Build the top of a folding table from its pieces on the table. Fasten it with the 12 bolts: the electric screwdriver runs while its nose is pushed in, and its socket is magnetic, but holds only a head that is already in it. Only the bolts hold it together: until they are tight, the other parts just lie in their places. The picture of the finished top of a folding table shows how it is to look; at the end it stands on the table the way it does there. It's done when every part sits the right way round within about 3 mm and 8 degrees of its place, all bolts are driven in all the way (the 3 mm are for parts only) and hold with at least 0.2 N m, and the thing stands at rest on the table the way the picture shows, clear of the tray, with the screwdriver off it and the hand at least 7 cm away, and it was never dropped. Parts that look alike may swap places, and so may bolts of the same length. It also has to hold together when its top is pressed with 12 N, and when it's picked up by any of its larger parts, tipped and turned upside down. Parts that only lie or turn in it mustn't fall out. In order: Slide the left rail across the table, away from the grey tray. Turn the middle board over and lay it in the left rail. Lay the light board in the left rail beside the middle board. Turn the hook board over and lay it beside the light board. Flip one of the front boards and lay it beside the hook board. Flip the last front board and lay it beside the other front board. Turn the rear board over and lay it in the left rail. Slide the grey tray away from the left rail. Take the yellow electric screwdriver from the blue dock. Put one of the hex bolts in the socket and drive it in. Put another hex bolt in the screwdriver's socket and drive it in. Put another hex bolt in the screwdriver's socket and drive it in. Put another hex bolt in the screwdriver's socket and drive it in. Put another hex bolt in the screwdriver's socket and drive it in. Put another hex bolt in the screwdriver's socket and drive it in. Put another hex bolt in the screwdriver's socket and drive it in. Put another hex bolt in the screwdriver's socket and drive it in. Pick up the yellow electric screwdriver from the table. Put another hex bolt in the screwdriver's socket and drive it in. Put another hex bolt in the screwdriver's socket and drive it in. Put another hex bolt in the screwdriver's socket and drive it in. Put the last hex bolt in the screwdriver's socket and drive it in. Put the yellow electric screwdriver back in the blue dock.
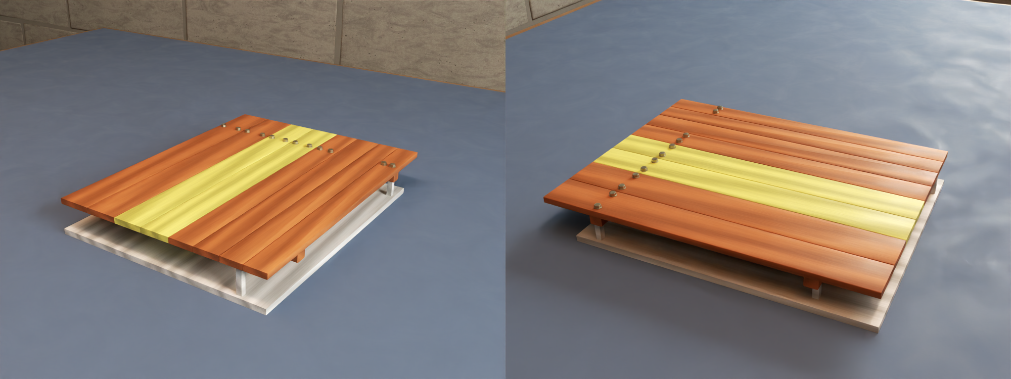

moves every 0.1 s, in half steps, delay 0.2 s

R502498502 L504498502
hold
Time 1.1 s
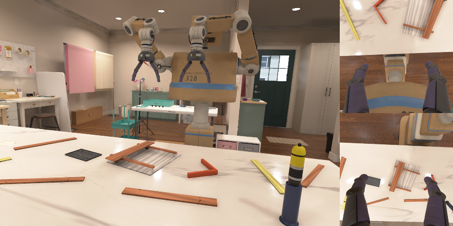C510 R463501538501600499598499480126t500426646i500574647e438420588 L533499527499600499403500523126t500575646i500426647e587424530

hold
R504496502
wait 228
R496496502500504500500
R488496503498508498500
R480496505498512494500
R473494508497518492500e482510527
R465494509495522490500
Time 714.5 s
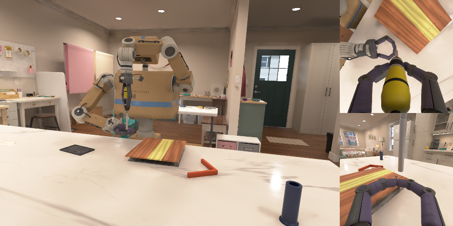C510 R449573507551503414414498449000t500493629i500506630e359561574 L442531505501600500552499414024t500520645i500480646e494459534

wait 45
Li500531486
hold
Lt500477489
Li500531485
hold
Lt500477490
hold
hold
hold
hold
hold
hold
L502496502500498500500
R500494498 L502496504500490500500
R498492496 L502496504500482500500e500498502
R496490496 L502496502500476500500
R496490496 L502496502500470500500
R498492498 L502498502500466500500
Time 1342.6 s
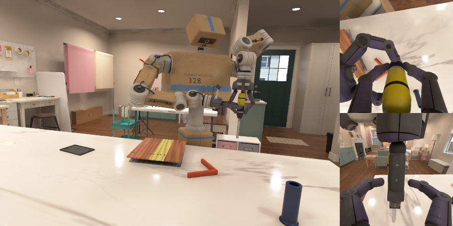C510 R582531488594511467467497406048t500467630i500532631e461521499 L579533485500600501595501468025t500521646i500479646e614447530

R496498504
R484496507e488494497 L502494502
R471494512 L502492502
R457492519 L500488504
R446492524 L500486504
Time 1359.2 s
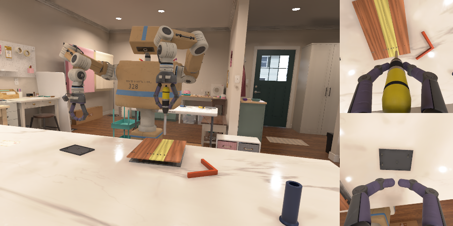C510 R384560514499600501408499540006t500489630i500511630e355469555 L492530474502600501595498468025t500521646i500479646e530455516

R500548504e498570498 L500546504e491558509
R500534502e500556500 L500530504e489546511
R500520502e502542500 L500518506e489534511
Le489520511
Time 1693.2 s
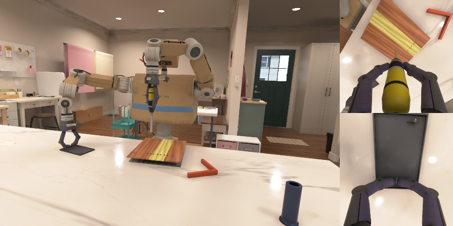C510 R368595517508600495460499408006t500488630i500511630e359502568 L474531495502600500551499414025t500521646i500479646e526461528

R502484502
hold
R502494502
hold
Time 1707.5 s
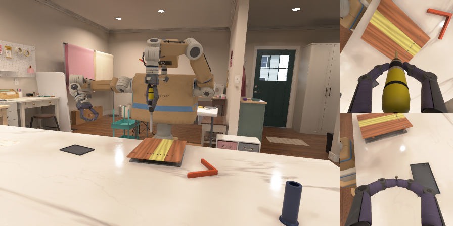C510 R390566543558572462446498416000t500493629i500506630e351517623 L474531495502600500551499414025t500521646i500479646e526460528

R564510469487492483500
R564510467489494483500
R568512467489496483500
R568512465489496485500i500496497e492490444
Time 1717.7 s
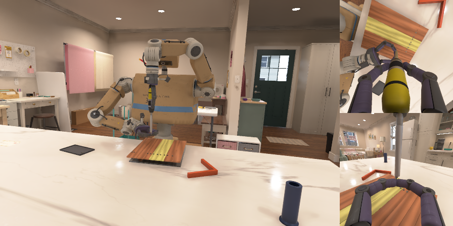C510 R479571496551503414414498449000t500493629i500505630e389562562 L474531496502600499529499404025t500521646i500479646e526460529

L504498504
L504496504500494500500
L502496502500488500500
L502498502500486500500
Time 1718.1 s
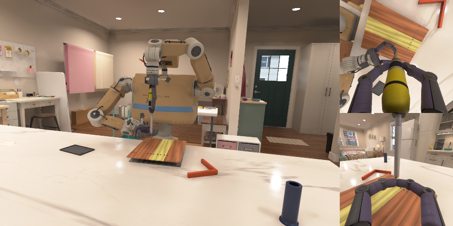C510 R479571496551503414414498449000t500493629i500505630e389562562 L475531496502600499530499405025t500521646i500479646e527460529

L502498502500486500500
L502496502500488500500
L502496504500488500500
L502498504500490500500
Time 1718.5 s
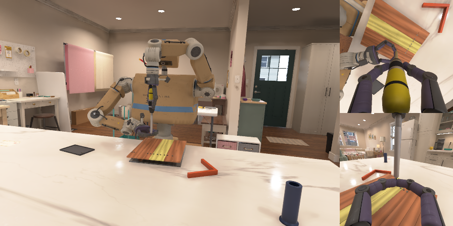C510 R479571496551503414414498449000t500493629i500505630e389562562 L475531496502600500539499408025t500521646i500479646e526460528

L504498504500490500500
L502496502500492500500
L502496502500492502500
L502496502500492500500
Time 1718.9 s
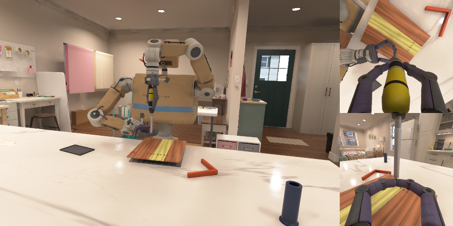C510 R479571496551503414414498449000t500493629i500506630e389562562 L475532496502600500546499411025t500521646i500479646e526461528

L504496502500494500500
L502498504498494500500
L502498504498494500500
L502496502500494500500
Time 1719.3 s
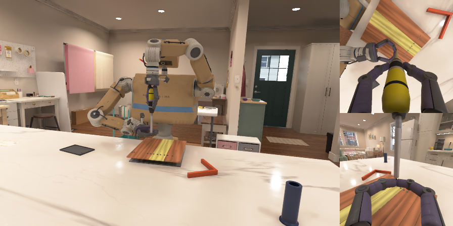C510 R479571496551503414414498449000t500493629i500506630e389562562 L475532496502600500551499414025t500521646i500479646e526461528

L502496502500494500500
L502498502500492500500
L502498504500492500500
L502496504500492500500
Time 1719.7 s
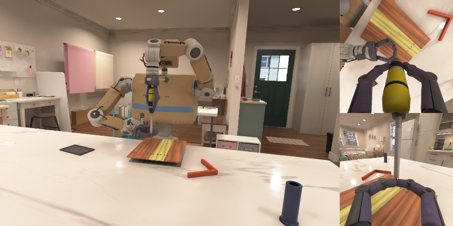C510 R479571496551503414414498449000t500493629i500506630e389562562 L475532495502600500555499416025t500521646i500479646e526461527

L504496504500492500500
L504498502500492500500
L502498502500492500500
L502496502500490500500
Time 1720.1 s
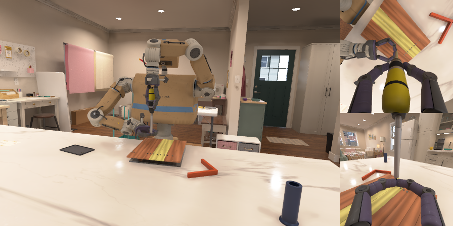C510 R479571496551503414414498449000t500493629i500506630e389562562 L475532495502600500559499419025t500521646i500479646e526461527

L502496504500490500500
L502498504500488502500
L502498502500486500500
L504496502500482500500
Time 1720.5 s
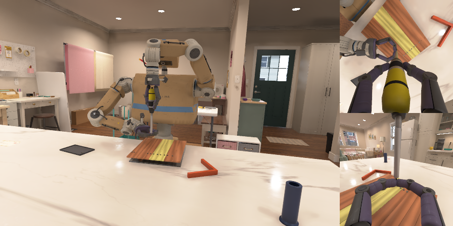C510 R479571496551503414414498449000t500493629i500506630e389562562 L474532495502600500565499424025t500521646i500479646e526462527

L502496504500482500500
L502498504
L502498502500500500500
hold
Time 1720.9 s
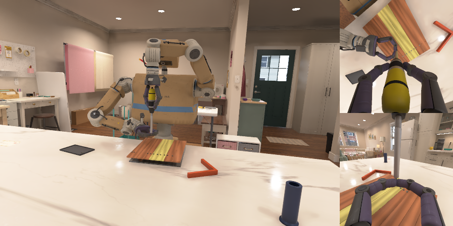C510 R479571496551503414414498449000t500493629i500506630e389562562 L475532495502600501573499432025t500521646i500479646e526462526

L502498502498502500500
hold
hold
Le491522481
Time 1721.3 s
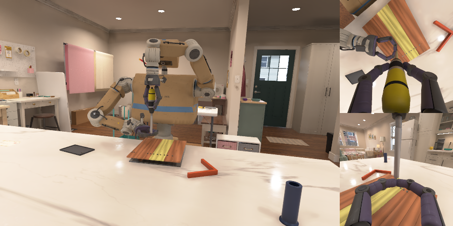C510 R479571496551503414414498449000t500493629i500506630e389562562 L474532495502600500573498432025t500521646i500479646e525462526

hold
L504498504
L504498504
Rt500502500
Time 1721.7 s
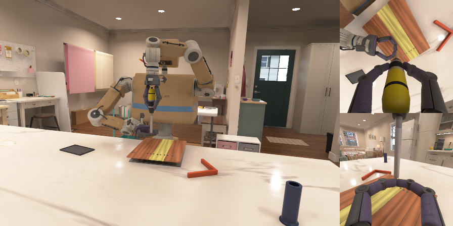C510 R479571496551503414414498449000t500493629i500506630e389562562 L474532495502600500573499432025t500521646i500479646e525465524

hold
hold
Ri500495497
hold
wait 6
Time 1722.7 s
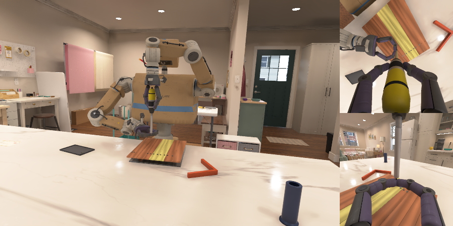C510 R479571496551503414414498449000t500494630i500506630e389562562 L475532495502600500573498432025t500521646i500479646e525465524

hold
L502494504
Le499496508
L502494502
hold
L504494502
hold
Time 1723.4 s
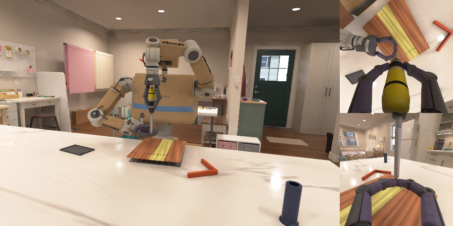C510 R479571496551503414414498449000t500494630i500506630e389562562 L474532495502600500573498432025t500521646i500479646e524464525

hold
Rt500502499
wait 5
Rt500501499i500497497
Rt500501500i500499500
Rt500498500i500502500
Rt500496500i500504500
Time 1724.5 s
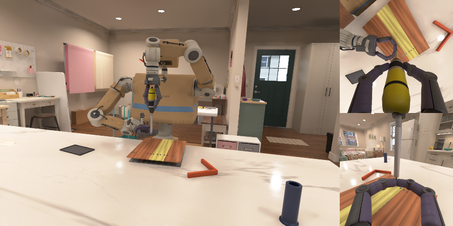C510 R479571496551503414414498449000t500493630i500506630e389562562 L475531495502600500573498432025t500521646i500479646e525464525

Rt500493500i500507500
Rt500492500i500508500
hold
hold
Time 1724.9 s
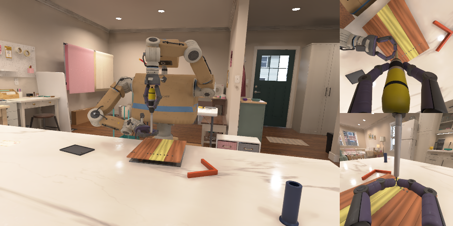C510 R479571496551503414414498449003t500489630i500509630e389562562 L475531495502600500573498432025t500521646i500479646e525464525

hold
hold
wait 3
R500498502
R498500506
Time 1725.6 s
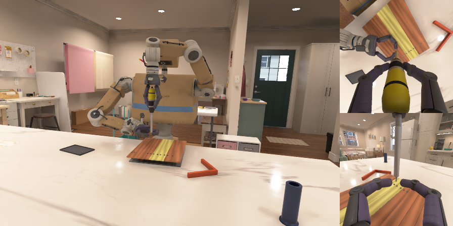C510 R479571496551503414414498449015t500484630i500515630e389562562 L475531495502600500573498432025t500521646i500479646e525464525

R495504514
R490508521i500501500
R488510525
R490506523
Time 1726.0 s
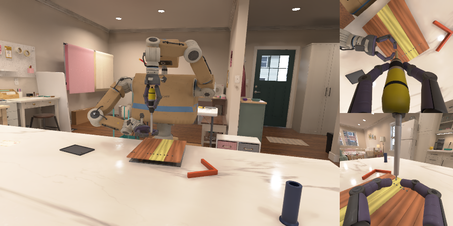C510 R478571497551503414414497449015t500484630i500515630e388562563 L475531495502600500573498432025t500521646i500479646e525464525

R495502514
hold
hold
hold
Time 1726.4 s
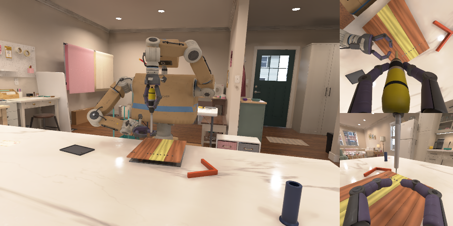C510 R476573501551503414414498449016t500484630i500516630e386564566 L475531495502600500573498432025t500521646i500479646e525464525

hold
Li500533483
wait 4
R502496502 L502496504
R502486502e500512530 L502486504e496494500
R502470502e505516566 L502470504e494482498
R500454504e512504579 L504454504e494466500
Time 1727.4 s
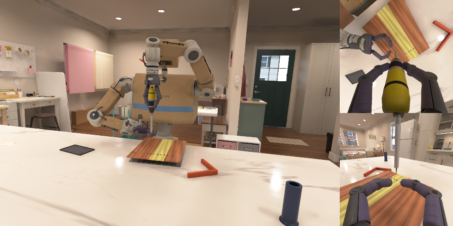C510 R476573501551503414414498449016t500484630i500516630e386564566 L475531495502600500573498432025t500521646i500479646e525464525

R500446504e519488573 L504444504e494452502
R502444502e525478566 L502442502e494448504
R502446500e531474560 L502446500e494450502
R500458502e532476554 L502456502e494460498
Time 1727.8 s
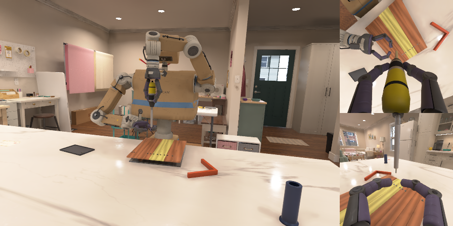C510 R476565501551503414414497449016t500484630i500516630e388565581 L475523495502600500573499432025t500521646i500479646e524457526

R500472502e534486550 L502470502e496472494
Re531500540
hold
hold
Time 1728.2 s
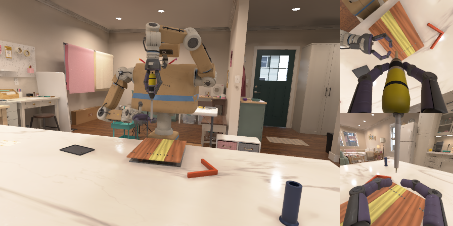C510 R476556501551503414414497449016t500484630i500516630e395562593 L475514495502600500573498432025t500521646i500479646e523448526

hold
R502496502
hold
hold
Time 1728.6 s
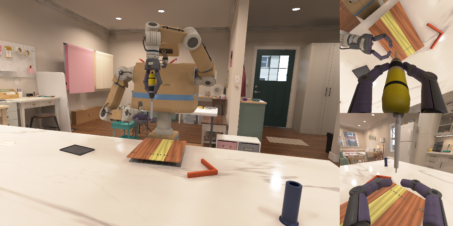C510 R476556501551503414414498449016t500484630i500516630e397563596 L474514495502600500573498432025t500521646i500479646e523448526

hold
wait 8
R498490504 L504504502
R493480509500498500500t500497500i500502500 L504512500500502502500
R483464515498494500500t500485500i500514500 L502528498500506502500e513508483
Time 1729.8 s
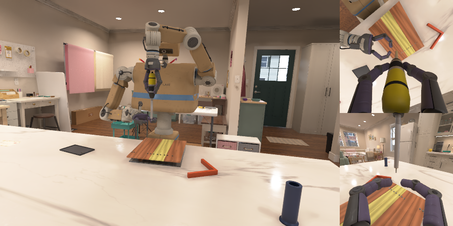C510 R476556501551503414414498449016t500484630i500516630e397562596 L474514495502600500573498432025t500521646i500479646e523448526

R476446522498488500500i500514500 L502542496500508500500
R468434528498486498500t500489500 L502552496500508500500e512512479
R462424531498484498500 L502558494500510502500
R466430529498486500500i500502500 L502550496500508502500e508518479
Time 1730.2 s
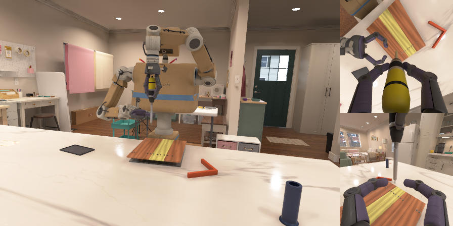C510 R472549504555503416416497445037t500472630i500526630e390559595 L474520494502600500571499429025t500521646i500479646e525450523

R474440524498488500500 L502538498500506502500
R485460517498492500500 L502520500
R493476511498494500500 L504508502500502500500
R498488504
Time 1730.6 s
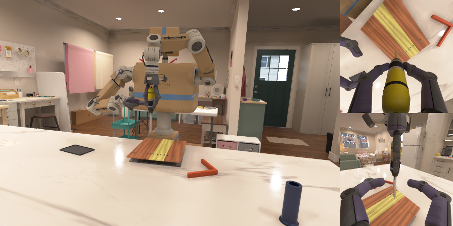C510 R465535510562501422422497438046t500468630i500530630e375549593 L474532493501600500566499425025t500521646i500479646e527453519

hold
hold
hold
hold
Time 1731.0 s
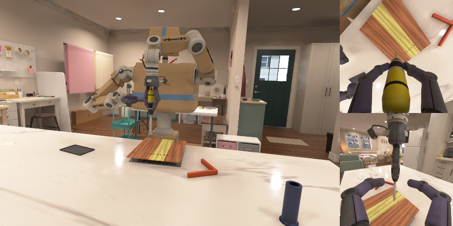C510 R463532511564501423423497436046t500468630i500530630e371546593 L474533493501600500566499424025t500521646i500479646e527454518

hold
hold
hold
hold
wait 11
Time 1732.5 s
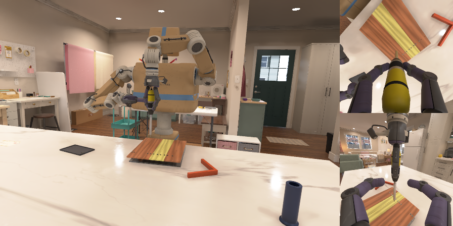C510 R463532511564501423423497436046t500468630i500530630e371546593 L474533493501600500566499425025t500521646i500479646e527454518

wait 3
R510498493
R519498485
R532498470502500500500
R543498457
R545498455
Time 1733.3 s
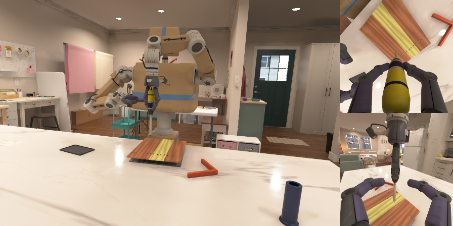C510 R465532509564500423423497436046t500468630i500530630e373547591 L474533493501600500566499425025t500521646i500479646e527454518

R539498459
R536498465
R530498472 L502496502
R523496480
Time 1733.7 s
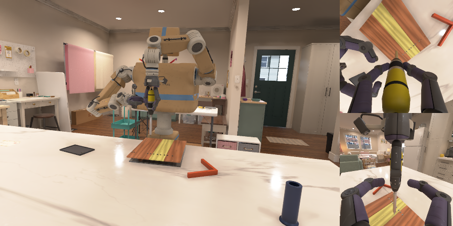C510 R473532499564501423423497436046t500468630i500530630e382550580 L474533493501600500566499425025t500521646i500479646e527454518

R517496487
R511498491
R508498495
R506498500
